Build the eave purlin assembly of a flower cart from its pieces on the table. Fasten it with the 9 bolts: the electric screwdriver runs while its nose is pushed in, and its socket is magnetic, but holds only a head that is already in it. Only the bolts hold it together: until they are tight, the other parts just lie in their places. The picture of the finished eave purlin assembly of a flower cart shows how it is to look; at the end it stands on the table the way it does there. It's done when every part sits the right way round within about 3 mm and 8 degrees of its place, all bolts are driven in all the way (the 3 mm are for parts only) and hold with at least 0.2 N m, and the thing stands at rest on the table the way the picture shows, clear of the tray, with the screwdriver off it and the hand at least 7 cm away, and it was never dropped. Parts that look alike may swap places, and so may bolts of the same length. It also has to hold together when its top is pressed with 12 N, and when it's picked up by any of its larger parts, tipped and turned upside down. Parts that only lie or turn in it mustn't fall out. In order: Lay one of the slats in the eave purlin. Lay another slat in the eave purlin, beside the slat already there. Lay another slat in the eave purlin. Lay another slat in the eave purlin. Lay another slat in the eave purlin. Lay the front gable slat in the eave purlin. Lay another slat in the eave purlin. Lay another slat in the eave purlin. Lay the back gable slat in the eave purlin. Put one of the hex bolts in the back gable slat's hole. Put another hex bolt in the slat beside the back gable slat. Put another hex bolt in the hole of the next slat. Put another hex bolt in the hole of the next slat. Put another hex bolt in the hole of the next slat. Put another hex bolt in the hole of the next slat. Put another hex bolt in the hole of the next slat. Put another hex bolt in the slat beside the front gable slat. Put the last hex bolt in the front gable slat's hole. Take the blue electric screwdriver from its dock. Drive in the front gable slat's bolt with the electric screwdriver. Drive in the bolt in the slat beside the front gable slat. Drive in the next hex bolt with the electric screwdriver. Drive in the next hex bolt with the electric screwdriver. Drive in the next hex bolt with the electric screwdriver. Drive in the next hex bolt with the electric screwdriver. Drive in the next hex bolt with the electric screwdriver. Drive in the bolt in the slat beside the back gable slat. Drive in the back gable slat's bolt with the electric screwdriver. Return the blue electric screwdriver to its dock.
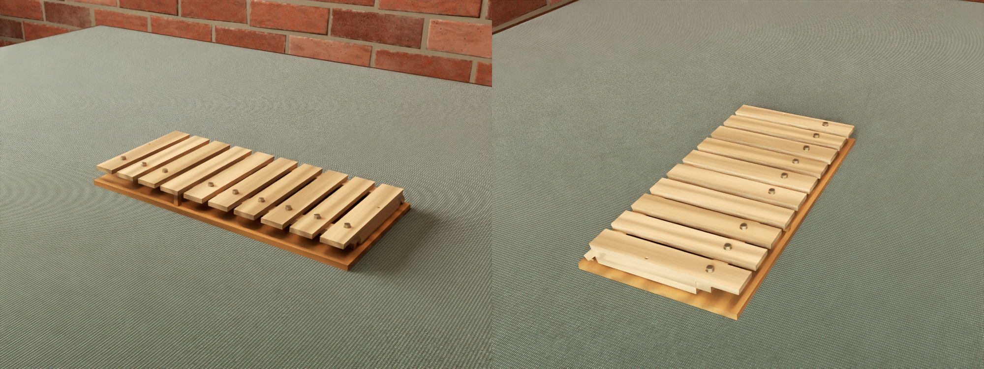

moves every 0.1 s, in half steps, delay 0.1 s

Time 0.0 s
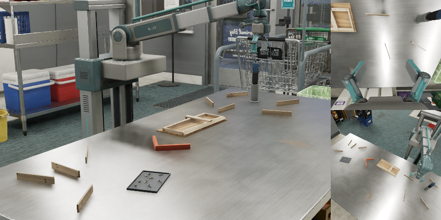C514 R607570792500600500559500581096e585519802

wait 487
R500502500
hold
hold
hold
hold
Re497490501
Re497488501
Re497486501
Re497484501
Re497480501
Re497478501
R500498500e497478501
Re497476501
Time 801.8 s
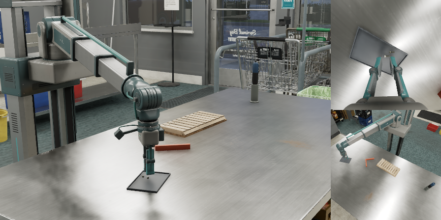C514 R483635591499600500469500595020e471574612

R497482501501416498500
R497486501501414498500
R498488499500414500500
R498490499500414500500
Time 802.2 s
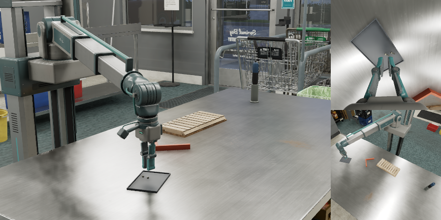C514 R483632591500600500431500572011e471571612

R498492499500414500500
R498494499500416500500
R498494499500418500500
R498496499500426500500
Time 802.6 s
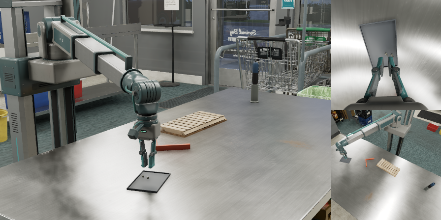C514 R483630591500600500405500532011e471569612

R498496499500436500500
R498498499501450498500
R498498499501462498500
R500500500500476500500
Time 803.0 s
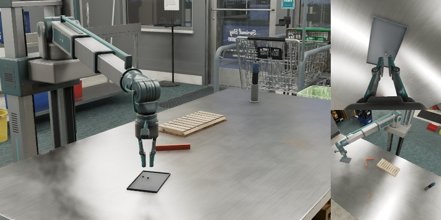C514 R482630591500600500400500495011e470569612

R500500500
hold
R500500500500498500500
hold
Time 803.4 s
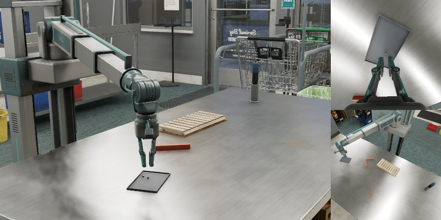C514 R482630591500600500401500484011e470569612

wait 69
R499506497
R501518494
R502534487
R503546484500498500500
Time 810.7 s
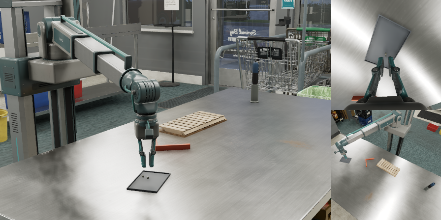C514 R482630590500600500401500484011e470569612

R503550486
R500542491
R499532497
R497522501
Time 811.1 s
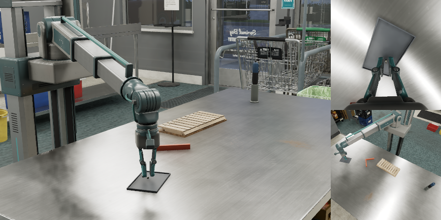C514 R483638588500600500402500483011e471576609

R499514502
hold
hold
hold
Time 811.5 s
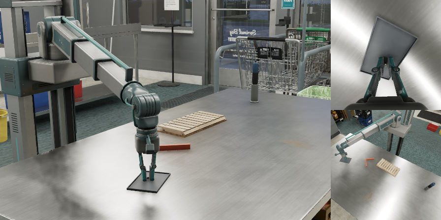C514 R482640588500600500402500483011e470579609

R500502500500500500495
R500502500500500500495
R500502500500500500495
R500496500
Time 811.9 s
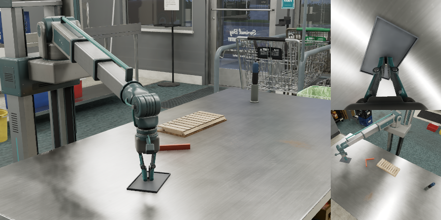C514 R482640588500600500402500483006e471579609

hold
hold
R500504500
hold
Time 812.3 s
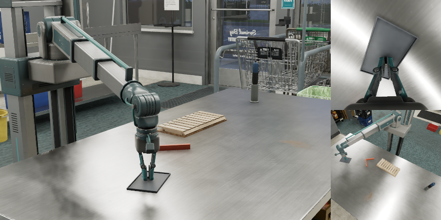C514 R482640588500600500402500483006e470578610

hold
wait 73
R500494500
R501478503
R506458516496498498500
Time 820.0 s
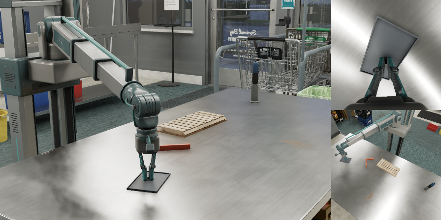C514 R482640588500600500402500483006e470579610

R513442542491498496500
R522438573486494491500
R528442603481494489500
R534450621478492485500
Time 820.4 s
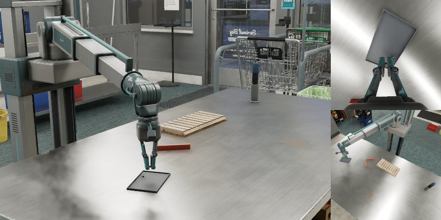C514 R485632595503600495402502481006e471572616

R535462635477492484500
R537470638475490483500
R536476637474490485500
R534478636474490485500
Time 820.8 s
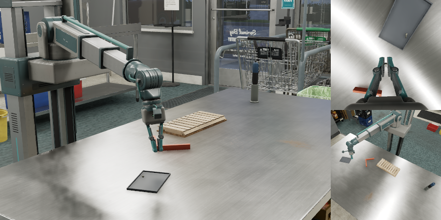C514 R490625616512598482403507476006e470566643

R532480636474490485500
R535482635474490485500
R538484632474490485500
R541488631474490485500
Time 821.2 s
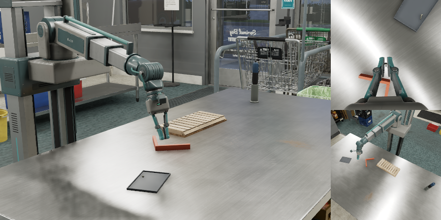C514 R496622638521593469405511469006e468565671

R542490634474492485500
R540490637474492485500
R539490639473492487500
R539492639473492487500
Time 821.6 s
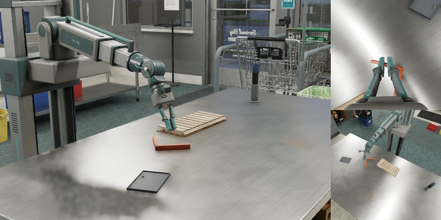C514 R503620660529585457408513463006e467566697

R541496640473492487500
R541500640471492486500
R541504640471492486500
R541504640472492489500
